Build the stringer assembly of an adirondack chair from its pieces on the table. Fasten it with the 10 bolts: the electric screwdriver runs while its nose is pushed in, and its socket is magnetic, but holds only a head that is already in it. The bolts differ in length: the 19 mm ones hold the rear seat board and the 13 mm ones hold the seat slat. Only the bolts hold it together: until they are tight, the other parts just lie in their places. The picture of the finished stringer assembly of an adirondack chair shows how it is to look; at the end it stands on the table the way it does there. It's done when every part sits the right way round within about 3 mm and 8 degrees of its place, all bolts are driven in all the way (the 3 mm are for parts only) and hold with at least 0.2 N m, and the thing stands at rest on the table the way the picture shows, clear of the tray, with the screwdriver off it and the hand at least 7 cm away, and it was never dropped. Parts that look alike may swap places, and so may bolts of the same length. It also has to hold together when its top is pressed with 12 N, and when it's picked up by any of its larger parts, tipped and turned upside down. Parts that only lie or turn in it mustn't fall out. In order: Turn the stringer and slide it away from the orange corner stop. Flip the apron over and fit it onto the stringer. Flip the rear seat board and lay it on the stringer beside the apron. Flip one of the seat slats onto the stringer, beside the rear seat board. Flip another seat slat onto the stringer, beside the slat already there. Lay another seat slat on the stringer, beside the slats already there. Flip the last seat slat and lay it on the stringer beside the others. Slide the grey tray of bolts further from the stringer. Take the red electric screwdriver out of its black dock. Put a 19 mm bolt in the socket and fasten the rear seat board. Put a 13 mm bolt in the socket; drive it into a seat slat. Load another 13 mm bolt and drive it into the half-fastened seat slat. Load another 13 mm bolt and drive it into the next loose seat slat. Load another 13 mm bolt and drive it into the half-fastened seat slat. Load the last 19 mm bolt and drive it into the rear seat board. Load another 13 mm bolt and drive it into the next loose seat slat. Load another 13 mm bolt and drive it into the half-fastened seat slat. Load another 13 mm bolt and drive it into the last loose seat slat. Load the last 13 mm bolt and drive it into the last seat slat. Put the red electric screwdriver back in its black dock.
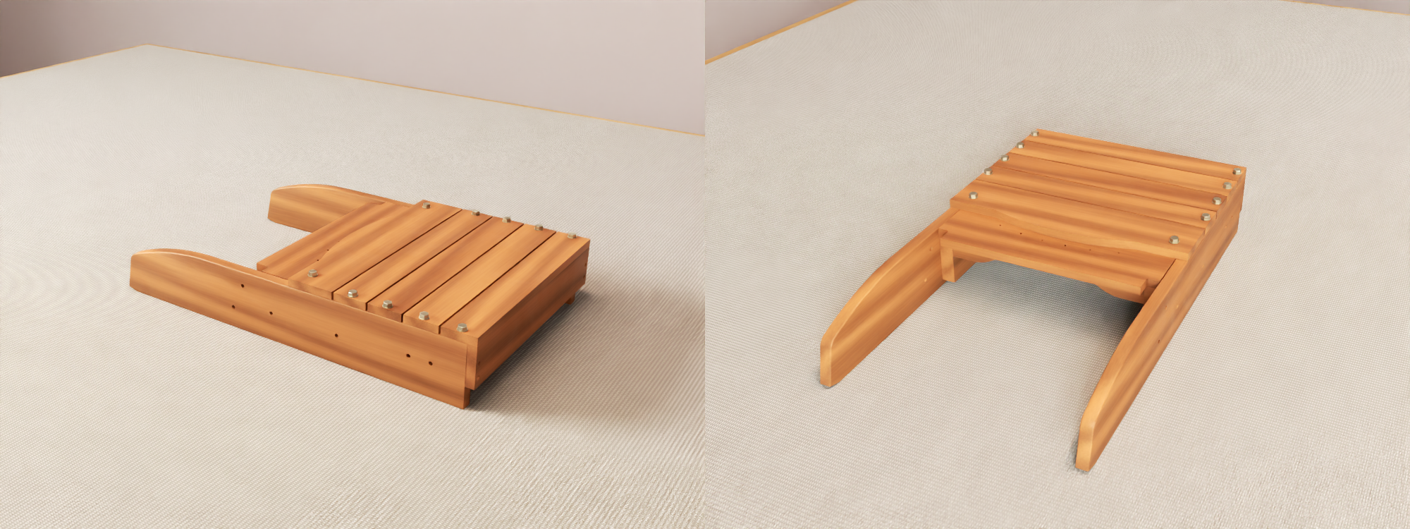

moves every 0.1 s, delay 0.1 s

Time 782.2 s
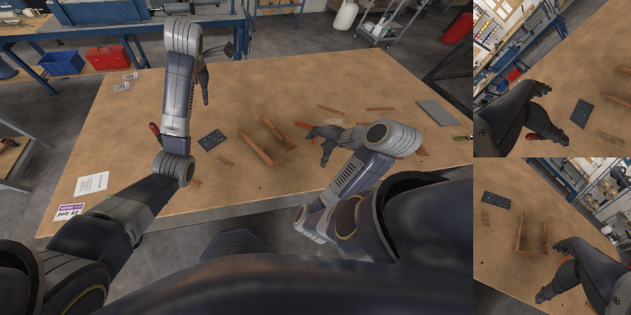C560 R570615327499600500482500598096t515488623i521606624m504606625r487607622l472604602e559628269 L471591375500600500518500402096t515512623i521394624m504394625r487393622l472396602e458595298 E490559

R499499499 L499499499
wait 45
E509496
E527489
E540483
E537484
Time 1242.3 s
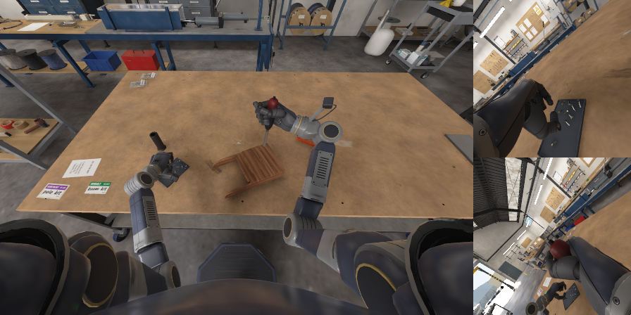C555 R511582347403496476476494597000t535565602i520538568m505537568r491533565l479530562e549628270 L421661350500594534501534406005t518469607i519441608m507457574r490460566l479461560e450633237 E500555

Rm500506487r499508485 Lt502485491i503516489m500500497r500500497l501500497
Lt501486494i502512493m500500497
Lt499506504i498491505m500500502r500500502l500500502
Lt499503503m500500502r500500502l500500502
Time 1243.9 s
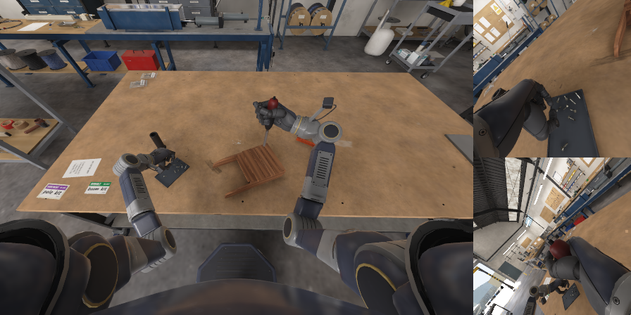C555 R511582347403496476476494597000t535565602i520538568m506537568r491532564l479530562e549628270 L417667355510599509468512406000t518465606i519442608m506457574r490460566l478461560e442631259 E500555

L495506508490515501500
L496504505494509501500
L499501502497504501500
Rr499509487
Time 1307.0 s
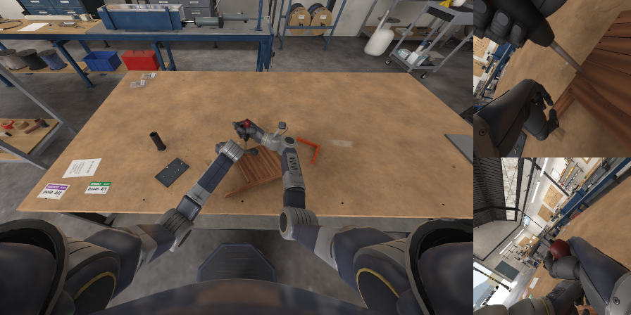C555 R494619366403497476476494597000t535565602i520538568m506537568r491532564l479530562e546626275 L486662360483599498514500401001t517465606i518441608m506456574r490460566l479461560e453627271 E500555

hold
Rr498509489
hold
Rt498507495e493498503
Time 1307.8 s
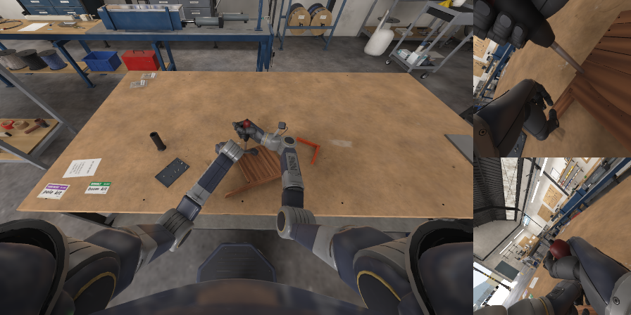C555 R494620366403497476476494597000t535565602i520538568m505537568r491532564l479530562e544625276 L486662360483599498514500401001t517465606i518441608m506456574r490460566l479461560e453627271 E500555

hold
Rt499506496
hold
hold
Rm500506488
hold
Rr499510490
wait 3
L499499500
R501503499 L496496500
R502501499500499501500 L490491499
R503499500500499502500 L484486499
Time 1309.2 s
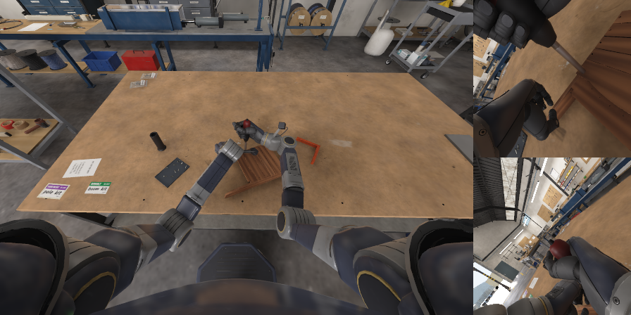C555 R494620366403497476477494597000t535565602i520538568m505537568r491532564l479530562e544625276 L485661360483599498514500401001t517465606i518441608m506456574r490460566l479461560e453627271 E500555

R506498501499500504500 L477485499
R510497503497500507500 L470486499500501499500
R514497505496500509500 L464489500
R516498506496500510500 L458493500500502498500
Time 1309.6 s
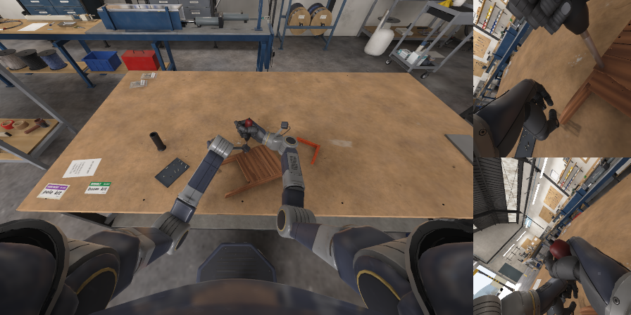C555 R496618367403491476476495597000t535565602i520538568m505537568r491532564l479530562e544625276 L475655359484599498514500401001t517465606i518441608m506456574r490460566l479461560e450628268 E500555

R517498506496500511500 L453497500500502497500
R518499505496500511500 L451500499500502497500
R517500506496500511500 L450501499500502497500
R516501506496500510500 L450501500501502497500
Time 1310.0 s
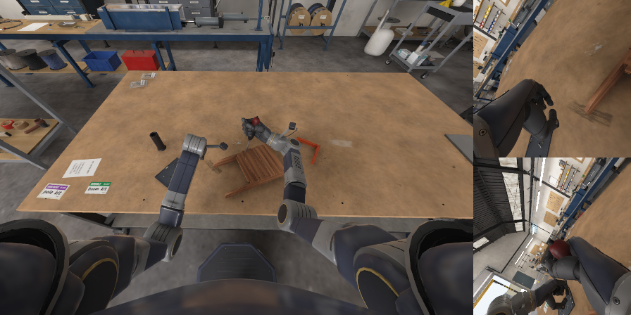C555 R503616370406474477477498597000t535565602i520538568m505537568r491532564l479531562e545623280 L455654359488599498511499401001t517465606i518441608m506456574r490460566l479461560e446630263 E500555

R513501504497500508500r499509489 L450501500501502497500
R508501502498500505500 L450501500500502497500
R503500500 L450501500500502497500
R501497499 L450501499500502498500
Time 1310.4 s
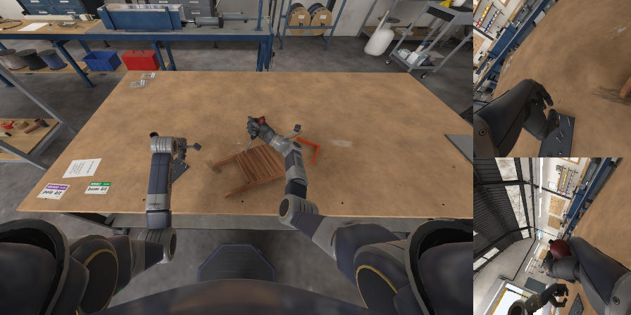C555 R509616372410462479477501597000t535565602i520538568m505537568r491532564l479531562e546621283 L434655359492600499508499400001t517465606i518441608m506456574r490460566l479461560e443631261 E500555

R498493498501500499500 L450501499500502498500
R495488496502500497500 L450500500501502497500
R489485493504500492500 L452500499501502497500
R482483491506500487500 L457500499501501497500
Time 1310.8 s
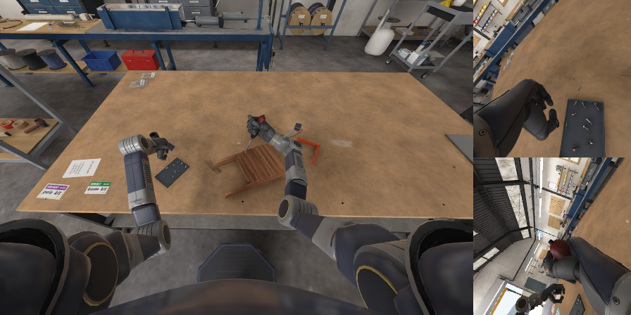C555 R508613371409464479477500597000t535565602i520538568m505537568r491532564l479531562e545622281 L412655359497600499504499400001t517465606i518441608m506456574r490460566l479461560e437629264 E500555

R478482490506500485500 L465500499500501498500
R477482489506500485500t498507495 L475500499500501499500
R481484490506500486500 L486499499
R486488492505500489500 L495499499
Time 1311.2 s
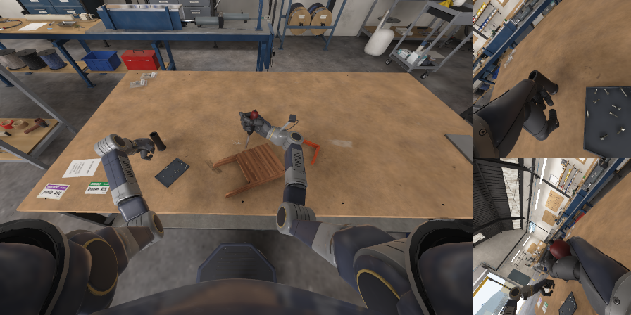C555 R499607367404485477477496597000t535565602i520538568m505537568r491532564l479531562e544624277 L396656359500600499502499400001t517465606i518441608m506456574r490460566l479461560e432626269 E500555

R492492495503500494500m501506488r500509489 L500499499
R497496497t499506496
hold
Rm500506488
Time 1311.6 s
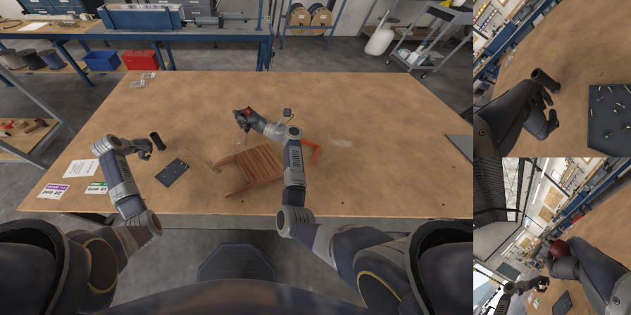C555 R494604365403496476476494597000t535566602i520538568m506537568r491532564l479531562e544625276 L394656359500600500502499400001t517465606i518441608m506456574r490460566l479461560e431626269 E500555

hold
Rr499509489e495498503 Le504500504
hold
hold
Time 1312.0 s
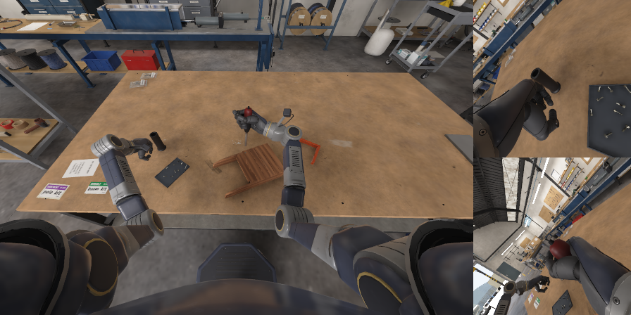C555 R494604365403496476476494597000t535566602i520538568m506537568r491532564l479531562e543625276 L395656359500600499502499400001t517465606i518441608m506456574r490460566l479461560e432626270 E500555

hold
hold
hold
Rr499509490
Rt499506497
hold
Rm499506488
hold
hold
hold
Rm500506488
hold
Rt498506495r498509490
hold
hold
Rt499506496
hold
Rr499509490
hold
hold
hold
hold
Rm501506488r500509490
Rt499506497
hold
Rm500506488
hold
hold
hold
hold
Rr499509490
hold
hold
hold
hold
Rt498507495
hold
hold
hold
Rm499506488
Rr498509490
hold
Rm500506488
hold
hold
Rr499509490
hold
hold
Rt499506496
Ri502508487
Rr500509490
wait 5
Ri501508487
Rm501506488
L502499497
Rr499509490 L505501493500498499500
Rm500506488 L510503486500496498500
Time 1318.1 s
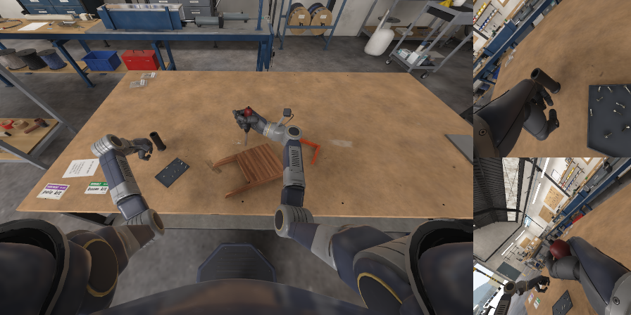C555 R494604365403496476476494597000t535565602i520538568m506537568r491532564l479531562e542624276 L395656358500600499502499400001t517465606i518441608m506456574r490460566l479461560e432626269 E500555

L516506477501493497500
L521509470501491496500
L524512465500489495500
L524514466500489495500
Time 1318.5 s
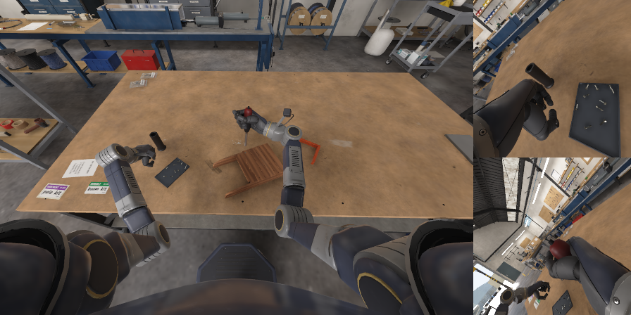C555 R494604365403496476476494597000t535565602i520538568m506537568r491532564l479531562e543624276 L401659350505600501512500401001t517465606i518441608m506456574r490460566l479461560e439630260 E500555

L520518473501492496500
L513520481500495498500
L507518490500497499500
Rr498509490 L503513496
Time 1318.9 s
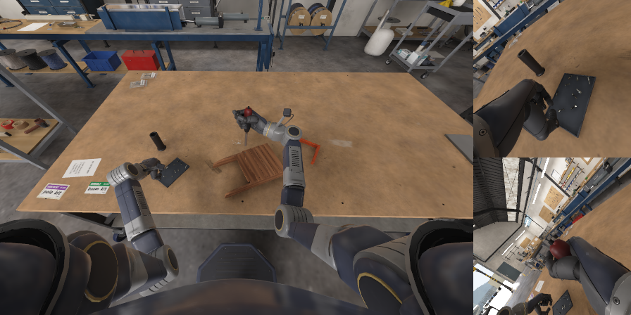C555 R494604365403496476476494597000t535565602i520538568m506537568r491532564l479531562e542624276 L410666338510599502525500403001t517465606i518441608m506456574r490460566l479461560e447633246 E500555

hold
hold
hold
Rm499506488
hold
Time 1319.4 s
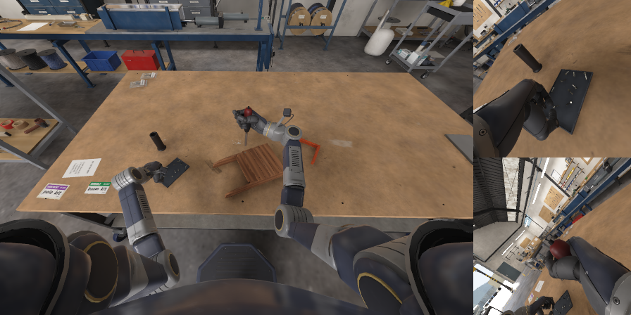C555 R494604365403496476476494597000t535565602i520538568m505537568r490532564l479531562e542624276 L411670337510599503526500403001t517465606i518441608m506456574r490460566l479461560e448633244 E500555

R500499499r499509490
Rm500506488
hold
hold
Rl499509486 L501500499
Ri501508487
Rr500509490
L500499499
hold
Rl500509486
hold
hold
hold
hold
hold
Rr499509490
Rm501506488
hold
hold
Rm500506488
Rt499507496
hold
hold
Rl500509487
hold
Rr498509490
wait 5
Rr499509490
Rm499506488
L502500499
L505501500500499500500
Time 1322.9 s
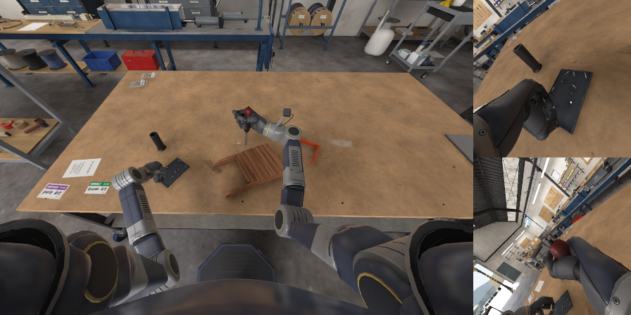C555 R494604365403496476476494597000t535565602i520538568m505537568r491532564l479530562e542624276 L411670337510599503526500403001t517465606i518441608m506456574r490460566l479461560e448633244 E500555

Rm500506488 L509503502
L514506503500498500500
Rr500510490 L516508503
L512508502500499500500
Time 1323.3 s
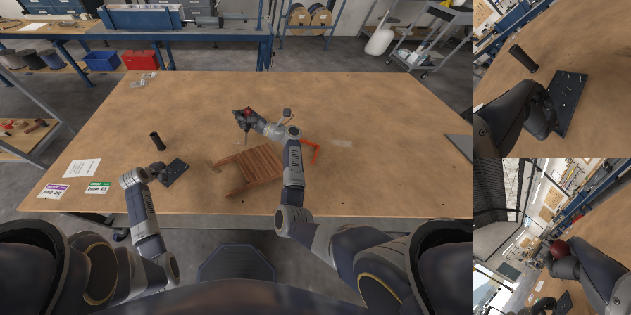C555 R494604365403496476476494597000t535565602i520538568m505537568r491532564l479530562e542624276 L415672339510599503528500404001t517465606i518441608m506456574r490460566l479461560e448633242 E500555

L508508501
Rt498507495 L504507500
L501505499
L500503499
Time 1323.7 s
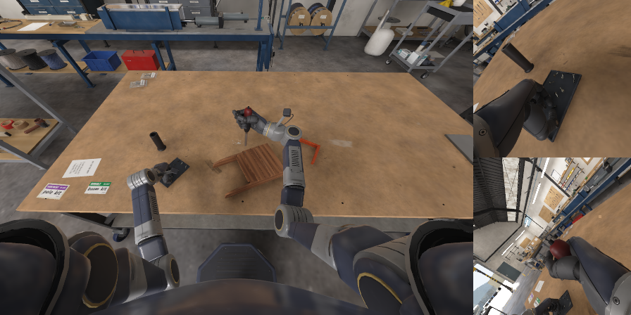C555 R494604365403496476476494597000t535565602i520538568m505537568r491532564l479530562e542624276 L418676340510599503528500404000t517465606i518442608m506456574r490460566l479461560e448633241 E500555

hold
Rr499509490 L500503498
Li500499501
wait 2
Lt500499501i500501501
Rm501506488 Lt500499500i500501500r500500499l500500499
Lt500496498i500504498m500500497r500500497l500500497
Lt501496498i501505498
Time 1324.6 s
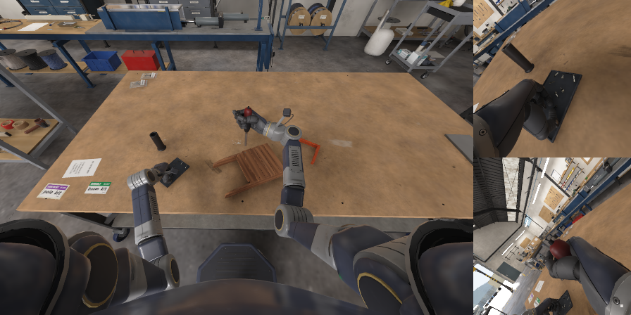C555 R494604366403496476476494597000t535565602i520538568m506537568r491532564l479530562e542624277 L418676340510599503528500404000t517463606i519443607m506456574r490460566l479461560e448633241 E500555

Rt499506496m500506488 Lm500500497r500500497l501500497
Rr498509489 Lt500498500m500500497r500500497l501500497
Lt500498500m500500497r500500497
Lt500497500i500502500m500500497r500500497l500500498
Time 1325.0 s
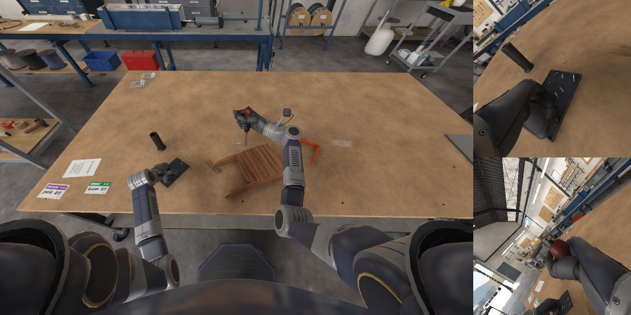C555 R494604365403496476476494597000t535565602i520538568m506537568r491532564l479530562e542624276 L418676340510599503528500404000t518460604i520446606m506456569r490460562l480461556e449633241 E500555

Lm500500497r500500497l500500498
Ri502508487 Lt500497499m500500497l500500498
Li500503499m500500497r500499497l500499498
Lm500500497
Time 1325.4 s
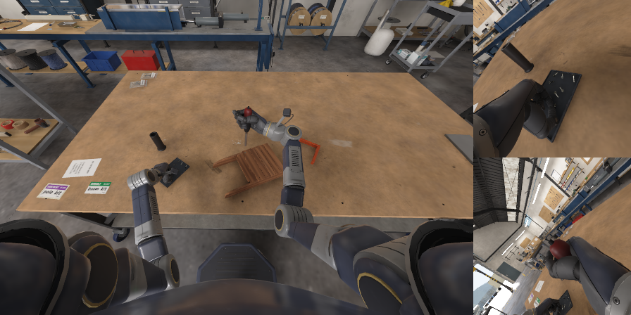C555 R494604365403496476476494597000t535565602i520538568m506537568r490532564l479530562e542624277 L418676340510599503528500404000t518460605i519446606m506456566r491460559l479461553e448633241 E500555

Rr499509490 Lm500499498l500499499
Lr499499499l500499499
L500501498m500499499
Ri501508487 L500499498r499499499l500499499
L500496499r500498499
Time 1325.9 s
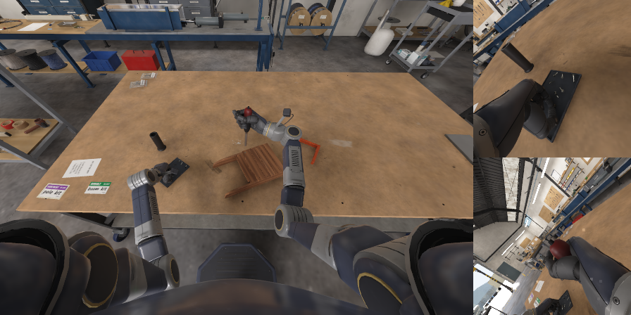C555 R494604366403496476476494597000t535565602i520538568m506537568r491532564l479530562e542624277 L418676340510599503528500404000t518460605i519446606m506455563r490459557l479459552e448633241 E500555

Rr500510490 L500492499
L500491499t500496499
L500493499i501504499
Rm499506488 L500495499
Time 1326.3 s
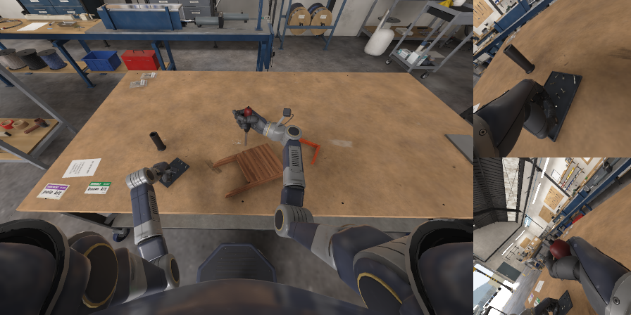C555 R494604365403496476476494597000t535565602i520538568m506537568r491532564l479530562e542624276 L418674340510599503528500404000t518460605i519446607m506455563r490457556l478458551e449633241 E500555

hold
Rr499509490
Rl499509487
Rm500506488
